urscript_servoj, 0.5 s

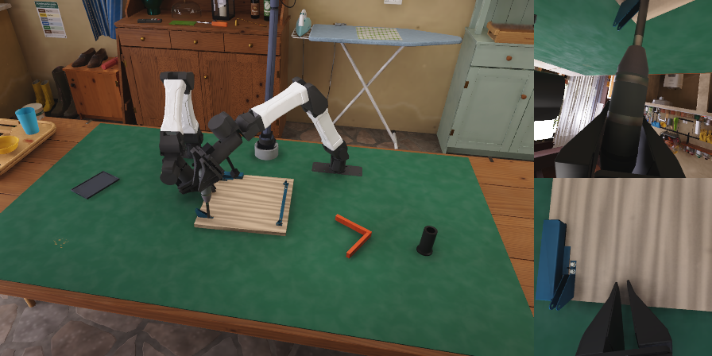R joints 8 14 122 49 60 82, 313 -140 28, -14 48 -87, 96 27 -1, 12. L joints 47 30 77 13 91 1, 470 -130 155, 61 -61 -50, 71 70 0, 35. Camera 1441 267 916, -80 -15 -58, -18 98 0
servoj([0.1449, 0.2385, 2.1318, 0.8520, 1.0553, 1.4267]) # right
rq_move(213) # right
servoj([0.8140, 0.5315, 1.3431, 0.2246, 1.5926, 0.0119]) # left
rq_move(137) # left

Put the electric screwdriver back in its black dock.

servoj([0.8296, 0.5350, 1.3362, 0.2311, 1.6630, 0.0500]) # left
rq_move(171) # left
